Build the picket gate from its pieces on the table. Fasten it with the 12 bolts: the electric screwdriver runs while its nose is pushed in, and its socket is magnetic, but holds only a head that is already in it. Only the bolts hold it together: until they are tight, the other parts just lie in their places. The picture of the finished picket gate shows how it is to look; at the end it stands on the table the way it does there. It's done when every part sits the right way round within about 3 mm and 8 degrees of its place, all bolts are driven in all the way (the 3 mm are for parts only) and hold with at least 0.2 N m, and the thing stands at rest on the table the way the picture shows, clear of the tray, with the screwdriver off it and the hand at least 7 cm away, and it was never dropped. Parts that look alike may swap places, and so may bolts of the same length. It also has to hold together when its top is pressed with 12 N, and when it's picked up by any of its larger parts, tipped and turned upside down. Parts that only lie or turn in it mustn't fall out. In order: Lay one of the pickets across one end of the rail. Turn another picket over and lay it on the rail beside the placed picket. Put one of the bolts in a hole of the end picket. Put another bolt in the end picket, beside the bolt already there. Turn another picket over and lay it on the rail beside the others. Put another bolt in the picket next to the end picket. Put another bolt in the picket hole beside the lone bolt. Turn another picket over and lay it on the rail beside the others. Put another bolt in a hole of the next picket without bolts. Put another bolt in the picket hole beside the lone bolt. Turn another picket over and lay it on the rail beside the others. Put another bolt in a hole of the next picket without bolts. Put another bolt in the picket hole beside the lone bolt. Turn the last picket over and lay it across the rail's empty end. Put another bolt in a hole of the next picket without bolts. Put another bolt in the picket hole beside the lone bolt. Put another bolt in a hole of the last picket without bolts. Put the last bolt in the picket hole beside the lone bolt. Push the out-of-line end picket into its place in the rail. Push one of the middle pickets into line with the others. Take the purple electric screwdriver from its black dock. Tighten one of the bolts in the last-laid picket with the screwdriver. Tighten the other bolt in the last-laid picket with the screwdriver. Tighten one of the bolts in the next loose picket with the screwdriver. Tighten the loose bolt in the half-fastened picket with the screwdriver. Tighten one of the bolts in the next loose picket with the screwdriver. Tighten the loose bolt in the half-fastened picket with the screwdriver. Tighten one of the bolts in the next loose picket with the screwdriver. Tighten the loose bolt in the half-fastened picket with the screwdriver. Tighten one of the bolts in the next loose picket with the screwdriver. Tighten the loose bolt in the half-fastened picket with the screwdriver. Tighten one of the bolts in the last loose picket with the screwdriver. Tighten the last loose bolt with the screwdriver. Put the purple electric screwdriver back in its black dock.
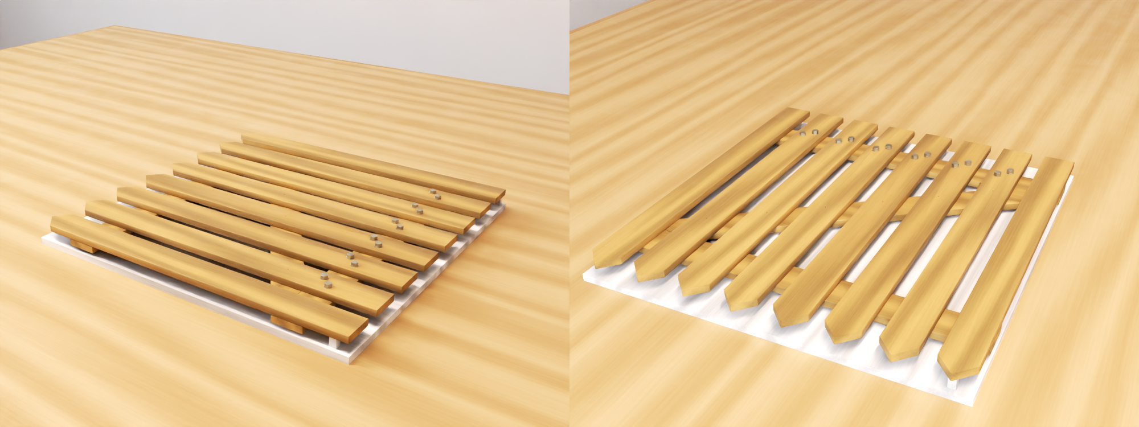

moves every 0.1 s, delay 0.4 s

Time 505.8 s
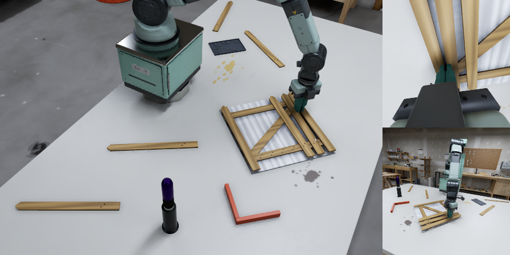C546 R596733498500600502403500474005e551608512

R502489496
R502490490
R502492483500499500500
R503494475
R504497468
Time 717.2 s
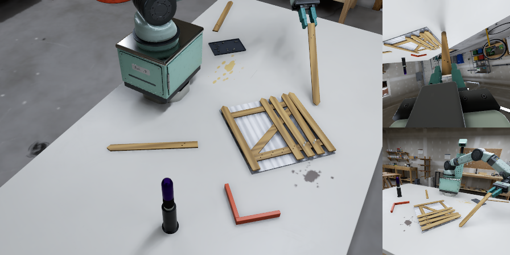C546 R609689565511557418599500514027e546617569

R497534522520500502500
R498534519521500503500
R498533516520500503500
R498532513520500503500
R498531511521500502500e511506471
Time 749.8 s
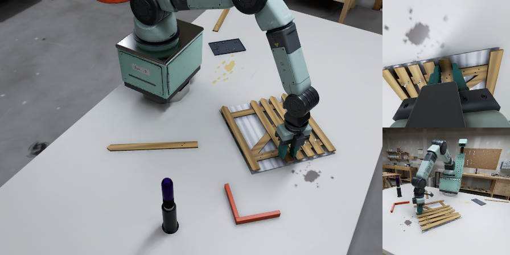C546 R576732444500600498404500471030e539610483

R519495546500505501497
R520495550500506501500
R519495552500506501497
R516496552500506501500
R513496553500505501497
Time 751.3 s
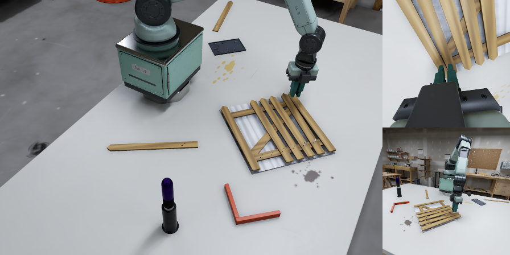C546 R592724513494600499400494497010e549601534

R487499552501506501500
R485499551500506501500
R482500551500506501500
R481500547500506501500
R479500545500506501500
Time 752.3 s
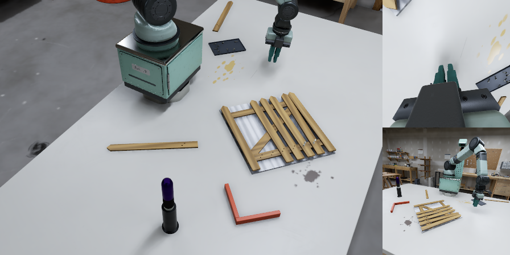C546 R578724566491600501402491518010e537597568

R463503538501507501500
R460503536500506501500
R458503535500506501500
R459504533501507501500
R461505529501506501500
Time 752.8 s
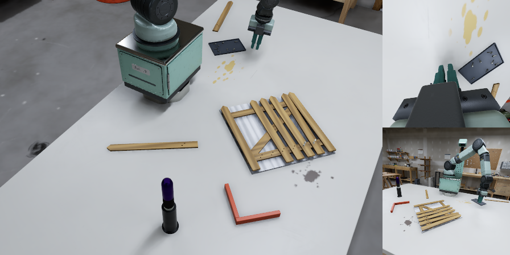C546 R562724588489599503405489530010e527595581

R463506525500505501500
R470508519500504501500
R479510513500503501500
R489510507501502500500
R495508503
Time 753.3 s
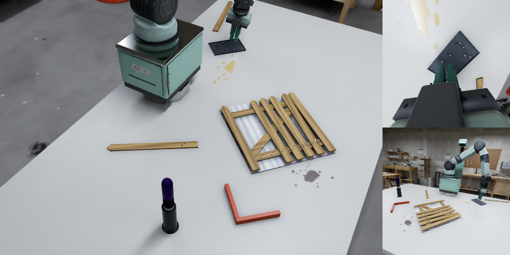C546 R541726605488599505409487540010e516594590

R499505500
hold
hold
R501500500
hold
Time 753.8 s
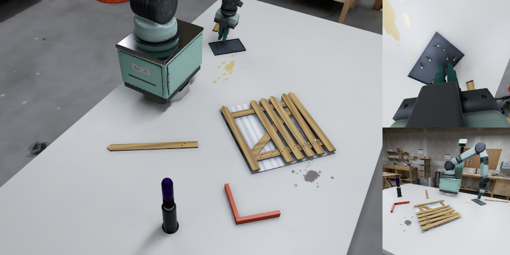C546 R533731610488599506411486544010e515597593

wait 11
R500504502500501500500
R500507503500503500500
R500511503500503500500
R500512503500503500500
R500511501
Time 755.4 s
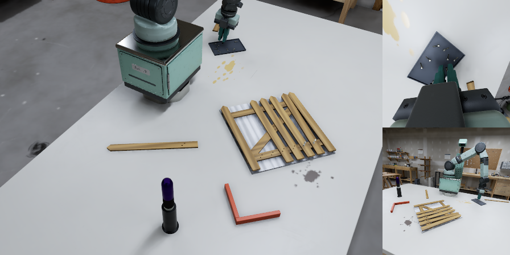C546 R533732611488599506411486544010e516597593

R500508500
hold
R500502500
hold
hold
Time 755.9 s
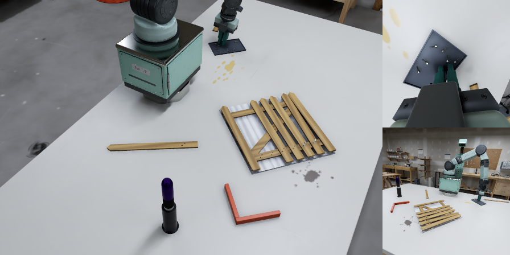C546 R533737612488599507413486548010e517601594

hold
hold
hold
hold
R500501500
R500502500
R500502500500500500497
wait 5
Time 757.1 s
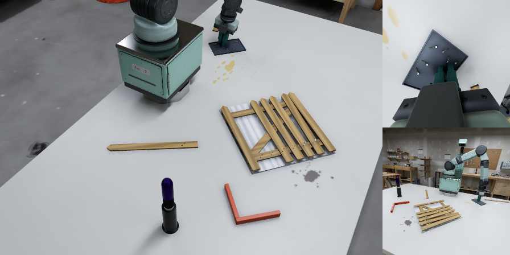C546 R533738612488599507413486548009e518602594

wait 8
R499500501
R499497500
R499493500
R500490499
R503487498500499500500
R507485496500498500500
R516485491499497500500
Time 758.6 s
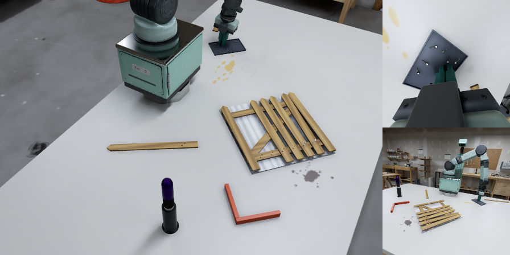C546 R533737611488599507413486548006e518602595

R524486486499495499500
R533487480500494499500
R538489476500492499500
R538491473499492499500
R539492470499492498500
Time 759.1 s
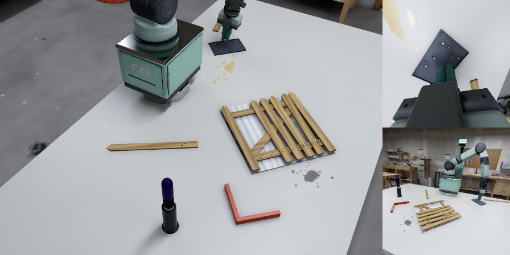C546 R539729608488599505411487544006e516596592

R537495468500492499500
R536497467500492499500
R536498463500491498500
R534498461500491498500
R532499459499492499500
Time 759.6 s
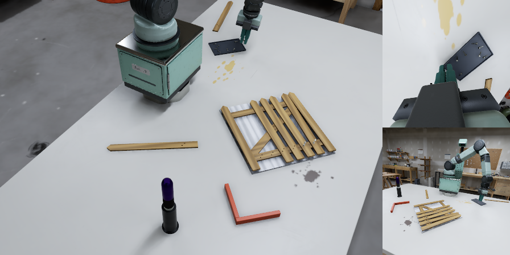C546 R559725594490599503405489530006e526595582

R531500458499492499500
R528501457500492498500
R525500456500492498500
R523500455500492498500
R521500455500492499500
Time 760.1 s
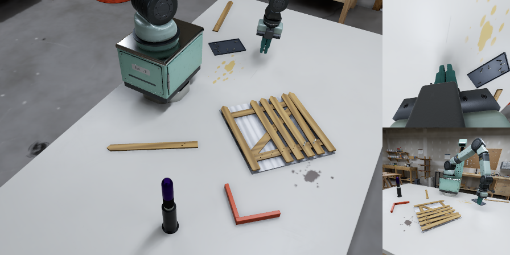C546 R575724575492600501402491517006e534597572

R520500453500492499500
R518500451500492498500
R515501451500493498500
R512501452500493498500
R510502450500493499500
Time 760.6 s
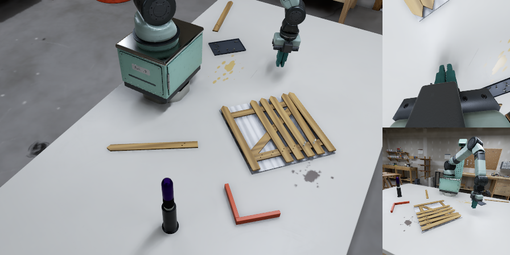C546 R588724551494600500400494502006e543599557

R508502448500492499500
R506503448500492498500
R506503447500493498500
R504505452500494499500
R502507457500494499500
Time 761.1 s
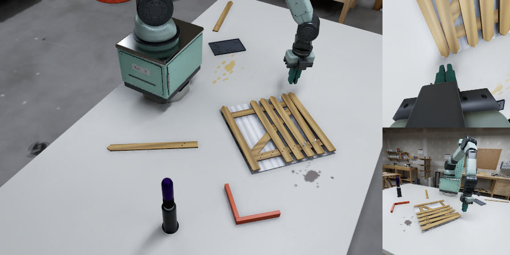C546 R595725522497600500401497487006e549601536

R500509468500495499500
R500510480
R501509490500499499500
R501507497
R500504500
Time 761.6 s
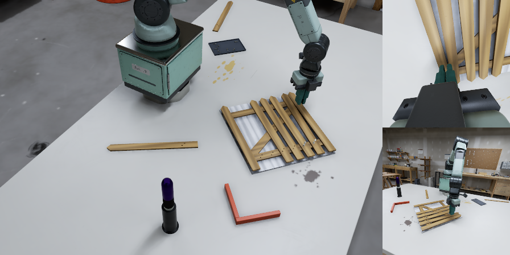C546 R597728499499600500403499475006e550605519

hold
hold
hold
hold
hold
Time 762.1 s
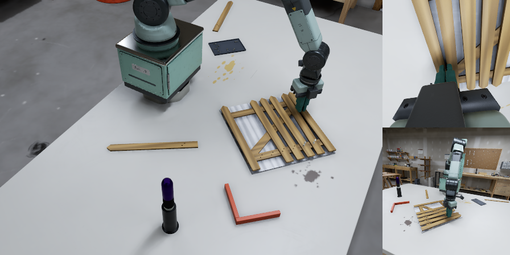C546 R597731496500600500403500474006e551608516

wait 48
R500501500
R500503501
R500504501501501501500
R500505501501502501500
R500505501500502500500
R500504501
hold
hold
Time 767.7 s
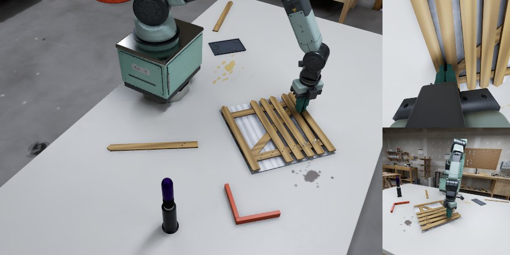C546 R597732496499600501403499475006e551609516

hold
hold
hold
hold
hold
R500500500500500500507
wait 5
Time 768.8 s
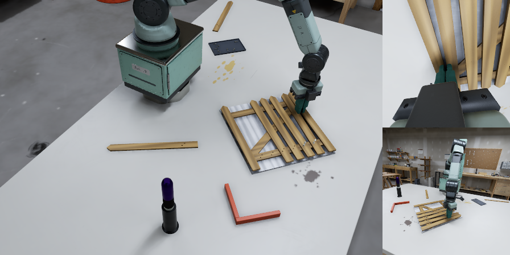C546 R597733497499600501403500477006e552610516

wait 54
R500500501
R499501502
hold
R500500500
hold
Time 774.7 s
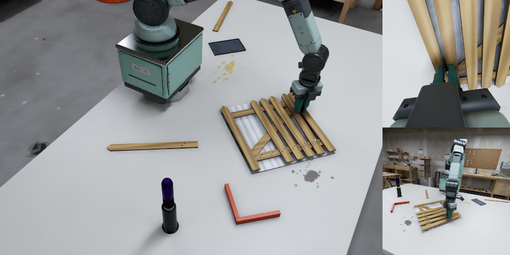C546 R597733497499600501403500477013e552610516

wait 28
R500500500500500500497
R500500500500500500508
hold
hold
R500500500500500500497
hold
hold
R500500500500500500497
hold
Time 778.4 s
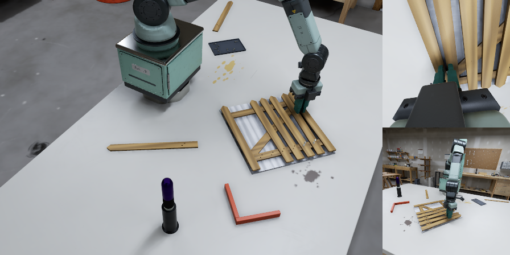C546 R597734497499600501403500477011e552610516

hold
hold
hold
R500500500500500500508
hold
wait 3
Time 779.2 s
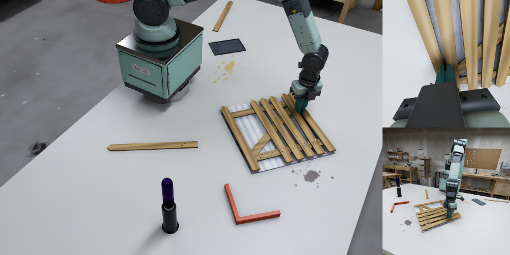C546 R597734497499600501403500477005e552610516

R500500500500500500508
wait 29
R500499500500500500506
R500498500
R500496500
R500493500
R500490501
R499488501
R499487499
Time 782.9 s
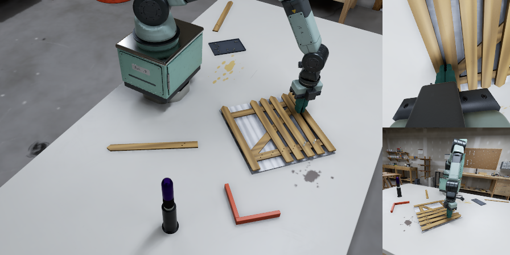C546 R597733497499600501403500477005e552609516

R499487496
R498488490
R495491482
R492494473500499500500
R491497467
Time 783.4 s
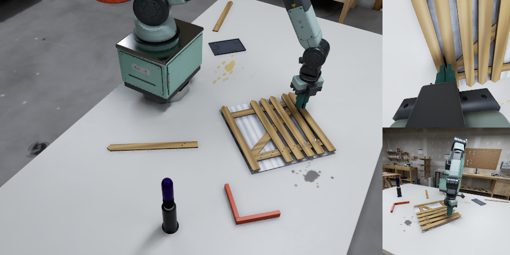C546 R596728497499600501403500477005e550605517

R490499462500498500500
R488500458
R488501459500499500500
R489501458500499500500
R490502460500498500500
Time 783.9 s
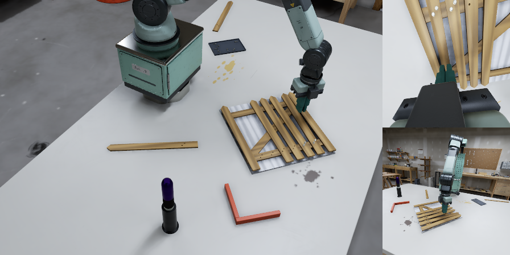C546 R593724486500600501403500476005e547603511

R491503462
R492505468500499500500
R494507475
R495508483
R498507492
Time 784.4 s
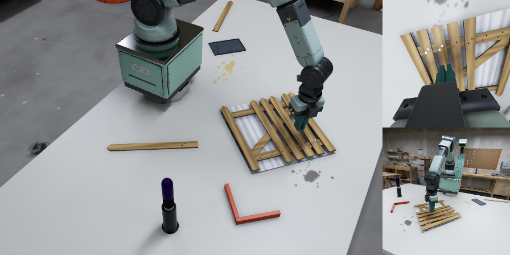C546 R587724462499600501404500473005e543606494

R500504497
R500502500
hold
hold
R500500500
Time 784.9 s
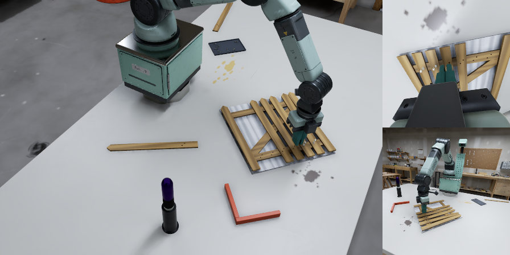C546 R585728453499600501404500472005e542610488

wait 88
R500501500
R500502499
R501504499
R501504499
R501504500
hold
hold
